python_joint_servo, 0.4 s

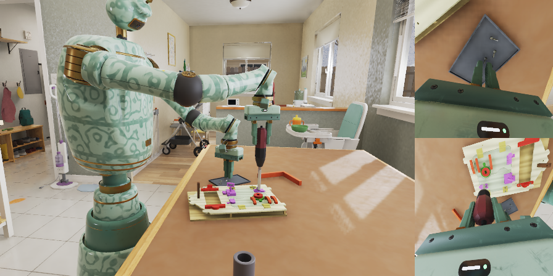R joints 83 8 -70 60 110 -122 -15, 582 -66 212, 1 -1 -100, -96 -26 0, 34. L joints 47 17 -58 85 81 -117 155, 462 89 29, 0 0 -100, -89 45 0, 8. Torso joints 338. Base. Camera 536 -992 410, -15 97 -20, 99 15 0
right.servo_j([1.442, 0.142, -1.219, 1.056, 1.917, -2.129, -0.265])
right.gripper.move(0.034)
left.servo_j([0.816, 0.288, -1.016, 1.488, 1.410, -2.040, 2.707])
left.gripper.move(0.008)
torso.move(0.338)
base.move(0.000, 0.000, 0.000)

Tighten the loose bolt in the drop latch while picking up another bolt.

right.servo_j([1.443, 0.143, -1.218, 1.058, 1.921, -2.131, -0.263])
right.gripper.move(0.024)
left.servo_j([0.816, 0.289, -1.016, 1.489, 1.410, -2.040, 2.707])
left.gripper.move(0.009)
